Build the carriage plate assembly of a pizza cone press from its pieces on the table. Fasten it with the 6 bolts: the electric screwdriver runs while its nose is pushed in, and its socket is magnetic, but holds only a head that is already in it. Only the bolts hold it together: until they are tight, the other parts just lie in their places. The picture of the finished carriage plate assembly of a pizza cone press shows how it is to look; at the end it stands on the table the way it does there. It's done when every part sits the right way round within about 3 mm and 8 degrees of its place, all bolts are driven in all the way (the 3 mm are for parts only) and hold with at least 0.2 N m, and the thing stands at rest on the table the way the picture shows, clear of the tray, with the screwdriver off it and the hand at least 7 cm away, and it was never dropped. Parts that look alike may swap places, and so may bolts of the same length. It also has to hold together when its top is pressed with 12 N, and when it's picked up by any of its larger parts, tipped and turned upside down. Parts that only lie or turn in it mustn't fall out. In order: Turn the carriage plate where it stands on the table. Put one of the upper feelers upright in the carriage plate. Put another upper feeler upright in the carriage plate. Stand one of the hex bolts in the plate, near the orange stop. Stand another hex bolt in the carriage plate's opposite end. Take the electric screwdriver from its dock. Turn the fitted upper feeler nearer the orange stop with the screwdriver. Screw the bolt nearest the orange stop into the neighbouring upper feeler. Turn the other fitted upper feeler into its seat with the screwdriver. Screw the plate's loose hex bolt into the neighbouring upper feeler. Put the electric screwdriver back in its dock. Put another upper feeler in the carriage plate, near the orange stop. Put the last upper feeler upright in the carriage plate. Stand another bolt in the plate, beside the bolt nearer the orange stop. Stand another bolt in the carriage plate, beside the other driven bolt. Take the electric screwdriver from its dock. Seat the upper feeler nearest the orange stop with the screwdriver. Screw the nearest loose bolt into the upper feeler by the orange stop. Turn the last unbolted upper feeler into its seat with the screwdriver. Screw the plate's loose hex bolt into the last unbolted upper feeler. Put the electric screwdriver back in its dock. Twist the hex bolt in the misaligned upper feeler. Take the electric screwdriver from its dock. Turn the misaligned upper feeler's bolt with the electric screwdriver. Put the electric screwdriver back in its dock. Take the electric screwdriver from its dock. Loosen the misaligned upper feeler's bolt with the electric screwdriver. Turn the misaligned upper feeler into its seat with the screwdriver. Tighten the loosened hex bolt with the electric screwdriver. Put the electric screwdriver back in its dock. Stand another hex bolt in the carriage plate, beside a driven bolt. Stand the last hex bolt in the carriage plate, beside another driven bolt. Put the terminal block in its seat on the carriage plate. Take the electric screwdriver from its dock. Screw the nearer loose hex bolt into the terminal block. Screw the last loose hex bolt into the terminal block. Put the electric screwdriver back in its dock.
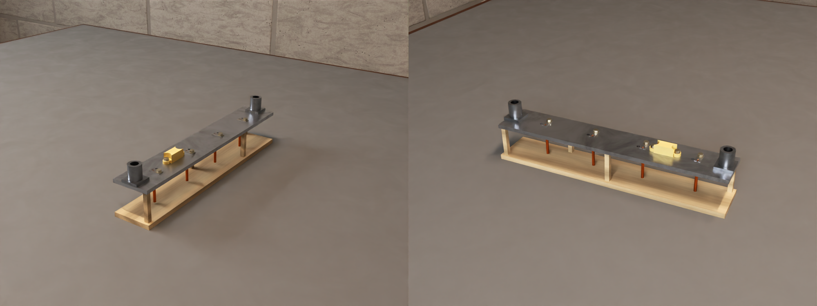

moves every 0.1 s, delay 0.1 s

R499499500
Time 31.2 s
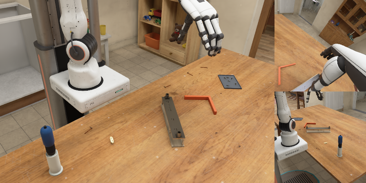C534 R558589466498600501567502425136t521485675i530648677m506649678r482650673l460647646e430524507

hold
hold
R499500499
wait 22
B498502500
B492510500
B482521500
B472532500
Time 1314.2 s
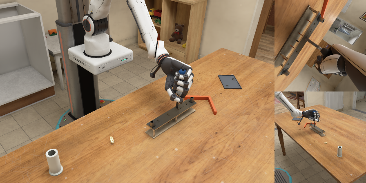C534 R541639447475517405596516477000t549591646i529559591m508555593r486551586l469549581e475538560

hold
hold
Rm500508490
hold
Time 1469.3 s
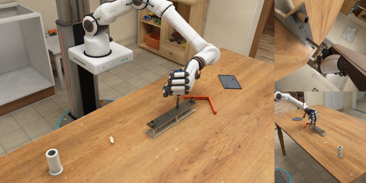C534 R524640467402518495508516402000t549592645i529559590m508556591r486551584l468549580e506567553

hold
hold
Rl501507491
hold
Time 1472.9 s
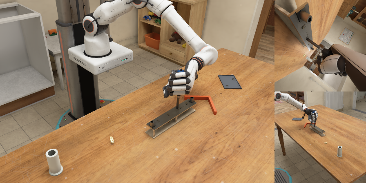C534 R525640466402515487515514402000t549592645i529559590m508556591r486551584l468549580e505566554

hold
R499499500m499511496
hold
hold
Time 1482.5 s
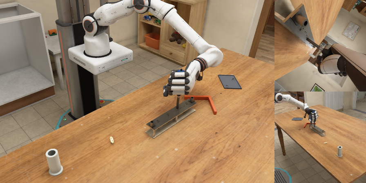C534 R525640469401516500502515401000t549592645i530560590m508556592r486551584l468549580e508571552

hold
hold
hold
hold
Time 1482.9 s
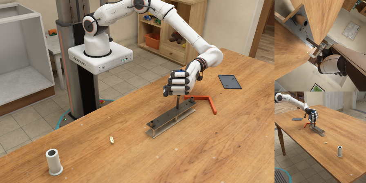C534 R525640469401516500502515401000t549592645i530560590m508556592r486551584l468549580e508571552

Ri499501496
hold
hold
hold
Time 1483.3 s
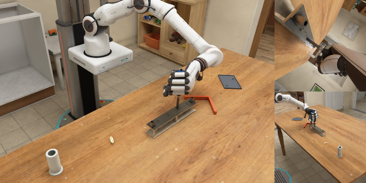C534 R525640469401516500502515401000t549592645i529560590m508556592r486551584l468549580e508571552

hold
hold
hold
Ri500501496m499510494
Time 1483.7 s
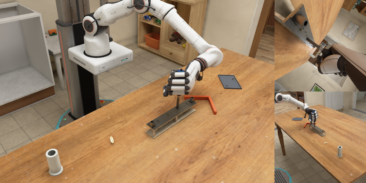C534 R525640469401516500502515401000t549592645i529560590m508556592r486551584l468549580e508571552

R498499497500496499500
R497499493501490498500
R497499491501486498500
R498498490500484499500
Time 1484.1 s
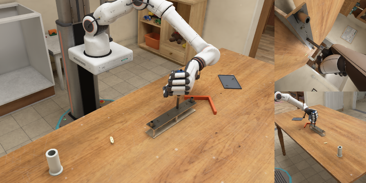C534 R525640467402517494509516402000t549592645i529559590m507556591r486551584l468549580e506567553

R499499491500484499500m500510495
R500499491500484499500
R500499491500484499500
R501499492500484499500
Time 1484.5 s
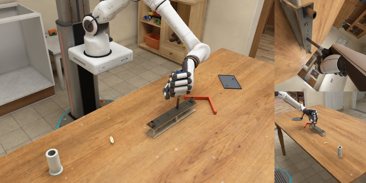C534 R526640461407517468535517408000t549592645i529559590m508556591r486551584l469549580e501558556

R501499492499484498500
R501499492499484498500
R502499492500484499500
R503499492500484499500
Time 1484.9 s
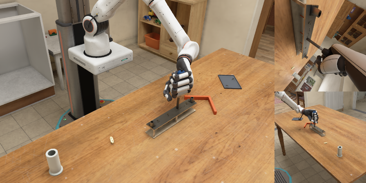C534 R528640457417517447556516418000t549592645i529559590m508556591r486551584l469549580e495551559

R504499492500484499500
R504499493500484499500m499511496r499511496
R503499495500488499500i500501497
hold
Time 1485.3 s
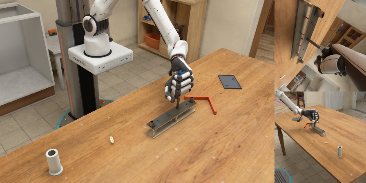C534 R531640453431517429573516433000t549592645i529560590m508556591r486551584l469549580e489545561

hold
hold
hold
hold
R501499498500495499500
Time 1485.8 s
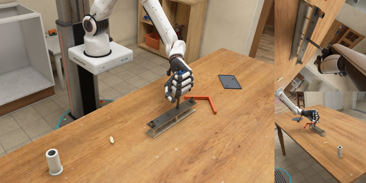C534 R531640452433517428574516435000t549592645i529560590m508556592r486551584l469549580e488544561

R503500495500487499500m500510495
R505500494500483500500
R506500494500483500500
R507500494501482500500
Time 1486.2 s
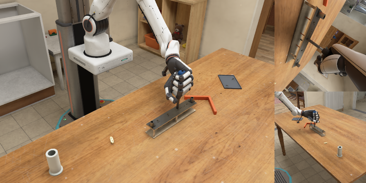C534 R534640450445517418584516448000t549592645i529560590m508556591r487551584l469549580e484542561

R507500495501482499500r498510496
R507499496500482499500
R507499496500482500500
R508500496500482500500
